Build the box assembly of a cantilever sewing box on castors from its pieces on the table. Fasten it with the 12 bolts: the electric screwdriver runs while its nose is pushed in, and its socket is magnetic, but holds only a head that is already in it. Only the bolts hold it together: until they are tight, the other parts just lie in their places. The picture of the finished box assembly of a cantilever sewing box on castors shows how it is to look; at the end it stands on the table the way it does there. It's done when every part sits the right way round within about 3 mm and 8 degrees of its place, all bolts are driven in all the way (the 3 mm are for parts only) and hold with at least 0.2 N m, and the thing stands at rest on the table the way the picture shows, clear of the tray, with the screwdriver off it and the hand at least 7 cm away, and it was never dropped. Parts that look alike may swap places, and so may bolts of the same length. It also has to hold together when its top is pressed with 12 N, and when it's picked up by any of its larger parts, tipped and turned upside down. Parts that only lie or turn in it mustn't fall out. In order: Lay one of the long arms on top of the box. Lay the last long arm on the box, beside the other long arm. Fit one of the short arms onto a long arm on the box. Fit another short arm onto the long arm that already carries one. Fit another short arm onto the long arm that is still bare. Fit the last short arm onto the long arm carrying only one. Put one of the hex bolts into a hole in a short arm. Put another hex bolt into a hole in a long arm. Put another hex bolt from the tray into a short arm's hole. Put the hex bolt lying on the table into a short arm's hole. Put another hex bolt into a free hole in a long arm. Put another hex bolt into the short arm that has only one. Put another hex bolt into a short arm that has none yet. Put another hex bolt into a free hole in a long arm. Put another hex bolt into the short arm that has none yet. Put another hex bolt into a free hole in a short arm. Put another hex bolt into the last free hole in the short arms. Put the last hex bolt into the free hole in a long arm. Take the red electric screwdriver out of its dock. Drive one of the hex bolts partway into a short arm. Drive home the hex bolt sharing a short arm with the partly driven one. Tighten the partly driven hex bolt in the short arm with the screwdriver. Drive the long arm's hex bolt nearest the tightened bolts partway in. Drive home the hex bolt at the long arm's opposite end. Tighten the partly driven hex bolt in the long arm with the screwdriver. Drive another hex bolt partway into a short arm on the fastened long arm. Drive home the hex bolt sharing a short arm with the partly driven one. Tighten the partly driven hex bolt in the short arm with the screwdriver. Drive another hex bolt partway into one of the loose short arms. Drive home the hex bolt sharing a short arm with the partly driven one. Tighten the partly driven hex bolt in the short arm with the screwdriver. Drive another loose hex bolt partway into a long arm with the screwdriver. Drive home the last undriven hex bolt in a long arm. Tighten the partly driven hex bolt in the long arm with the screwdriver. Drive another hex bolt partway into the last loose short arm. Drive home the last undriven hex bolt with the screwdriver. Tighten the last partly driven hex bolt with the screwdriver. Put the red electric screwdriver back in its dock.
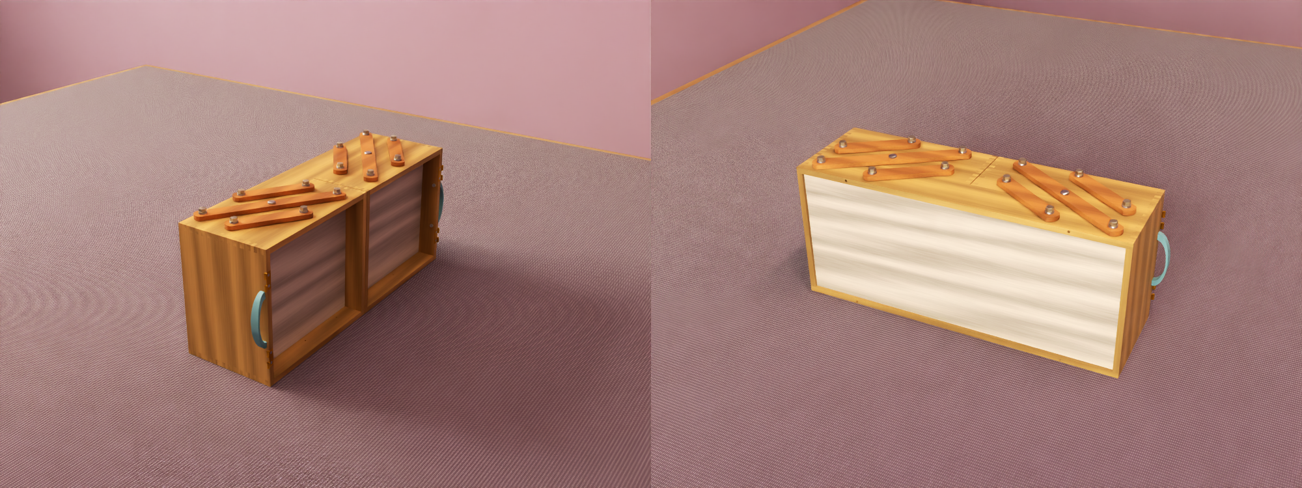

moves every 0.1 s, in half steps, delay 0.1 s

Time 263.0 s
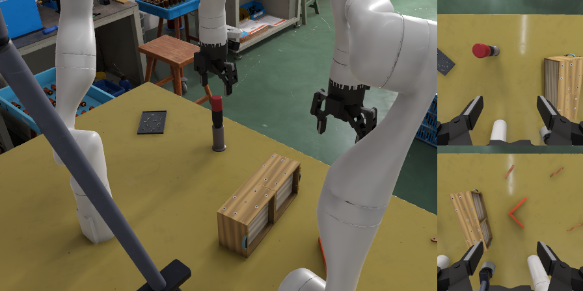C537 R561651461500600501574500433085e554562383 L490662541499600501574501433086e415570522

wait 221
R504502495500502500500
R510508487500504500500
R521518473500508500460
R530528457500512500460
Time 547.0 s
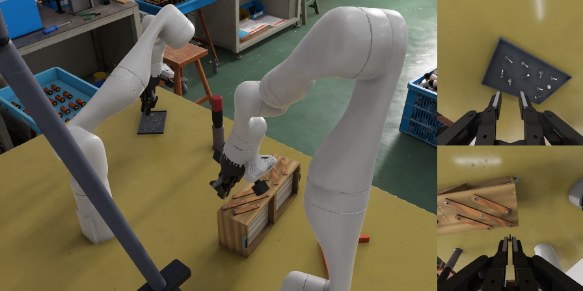C537 R496689461475595520433498426006e543563392 L421723614476596489547502412025e463619553

hold
L500502500
L500506500
L500512500500498500500
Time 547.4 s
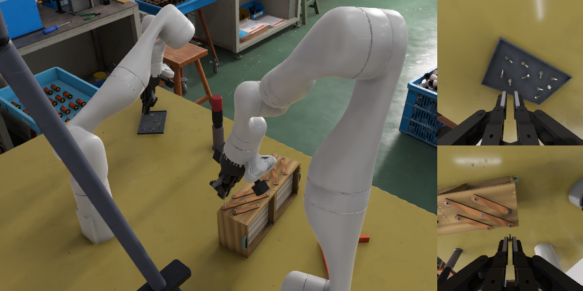C537 R496689461475595520433498426006e543563392 L421723615476596489547502412011e463619553

L500516500
L498518499
L500520497500498500500
L500518497
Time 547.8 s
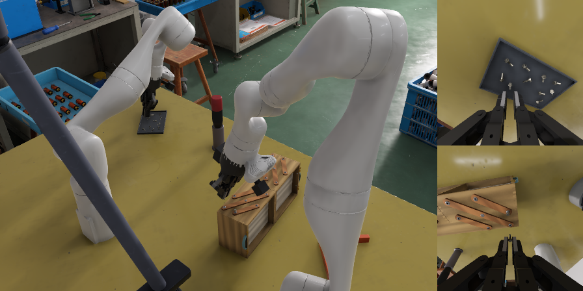C537 R496689461475595520433498426006e543563392 L421727614476596489548502412011e463621554

L500512500
L502506501
L500506500
hold
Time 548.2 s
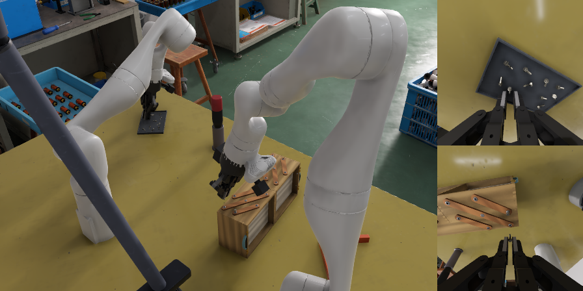C537 R496689461475595520433498426006e543563392 L421729614476596489548502412011e463623554

L500502500
L500502500500500500496
hold
hold
L500496500
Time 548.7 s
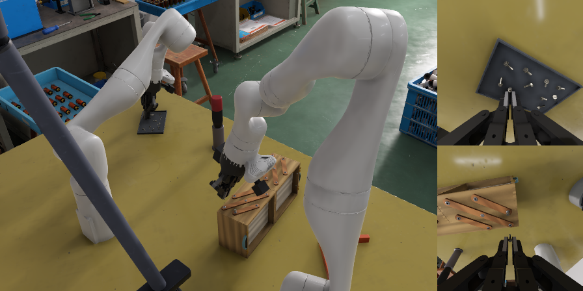C537 R496689461475595520433498426006e543563392 L421729614476596489548502412003e463623554

hold
L500502500
hold
hold
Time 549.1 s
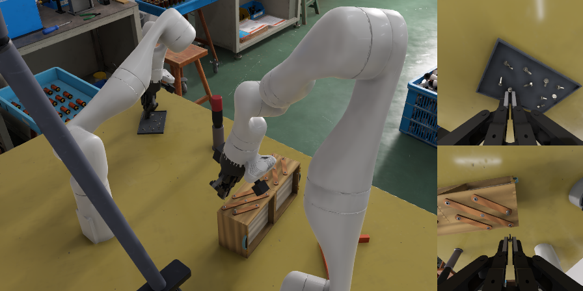C537 R496689461475595520433498426006e543563392 L421729614476596489548502412003e463623554

hold
hold
hold
hold
hold
hold
hold
hold
hold
hold
hold
hold
hold
hold
hold
hold
L500502500
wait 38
R500504500
R500510500
R498514499
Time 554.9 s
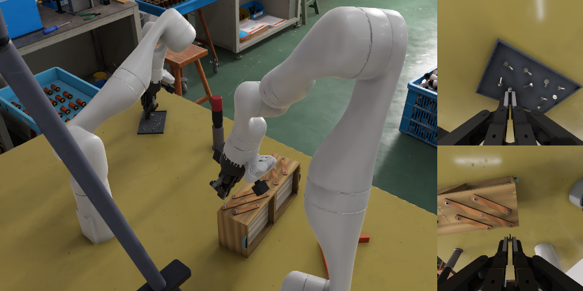C537 R496689461475595520433498426006e543563392 L421729614476596489548502412003e463623554

R498514499
R500514500
R501514498
R500514497
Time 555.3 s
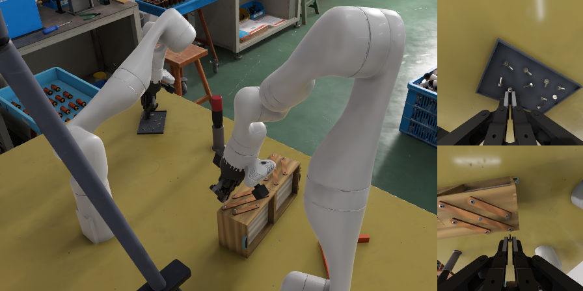C537 R496693461475595520433498426006e544563395 L421729614476596489548502412003e463623554

R498514499
R500514500
R500514500
R500512500
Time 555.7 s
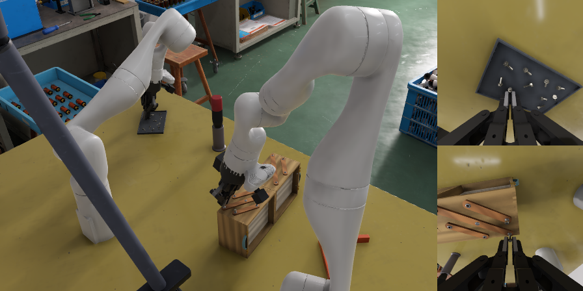C537 R495695461475595520433498426006e544564397 L421729614476596489548502412003e463623554

hold
hold
hold
hold
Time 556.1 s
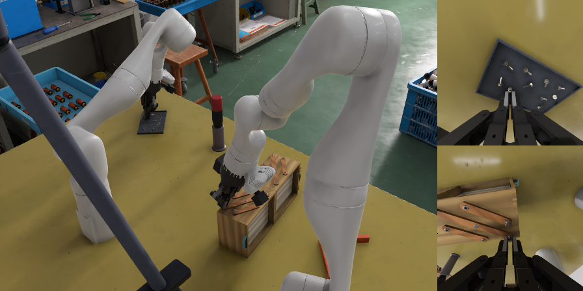C537 R495697461475595520433498426006e544565398 L421729614476596489548502412003e463623554

hold
hold
hold
hold
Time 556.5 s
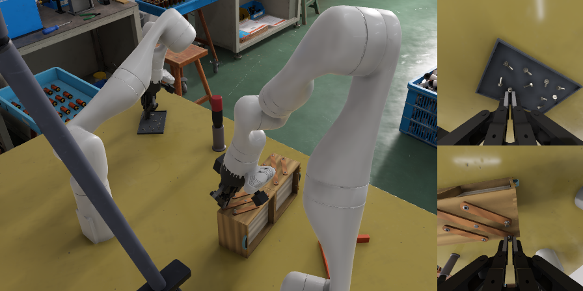C537 R495697461475595520433498426006e544565398 L421729614476596489548502412003e463623554

hold
hold
hold
hold
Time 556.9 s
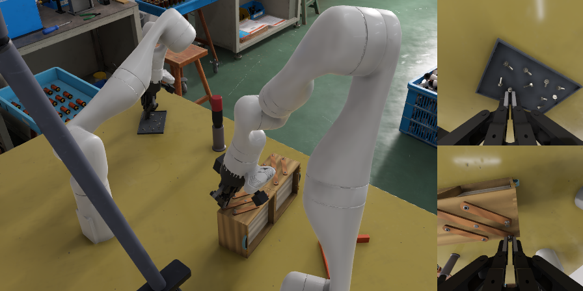C537 R495697461475595520433498426006e544565398 L421729614476596489548502412003e463623554

hold
hold
hold
hold
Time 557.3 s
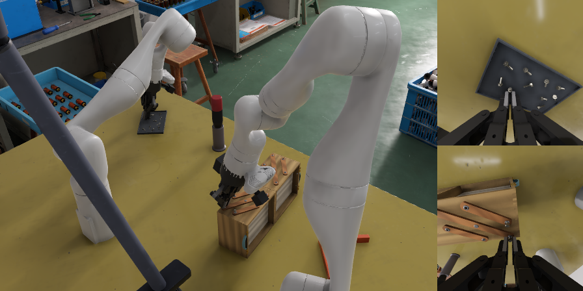C537 R495697461475595520433498426006e544565398 L421729614476596489548502412003e463623554

hold
hold
hold
hold
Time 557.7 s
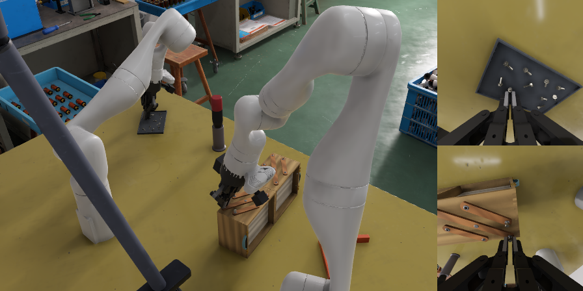C537 R495697461475595520433498426006e544565398 L421729614476596489548502412003e463623554

hold
hold
hold
hold
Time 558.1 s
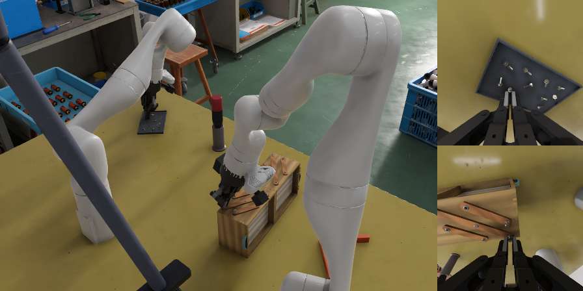C537 R495697461475595520433498426006e544565398 L421729614476596489548502412003e463623554

hold
hold
R500498500500500497500
hold
R500498500501500498500
